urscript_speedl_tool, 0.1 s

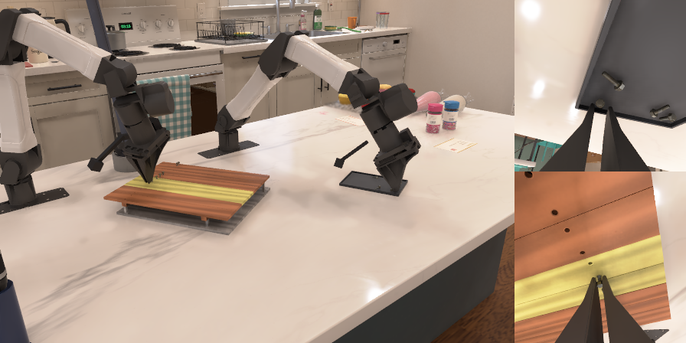R -273 395 964, 20 92 33, -85 -1 53, 6. L 319 432 966, 50 83 -24, 42 0 91, 12. Camera 1209, -1 37 93, 100 3 0

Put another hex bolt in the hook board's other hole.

speedl(in_tool([0.000, 0.000, 0.000, 0.00, 0.00, 0.00]), a=5) # right
rq_move(189) # right
speedl(in_tool([0.000, 0.000, 0.000, 0.00, 0.00, 0.00]), a=5) # left
rq_move(228) # left
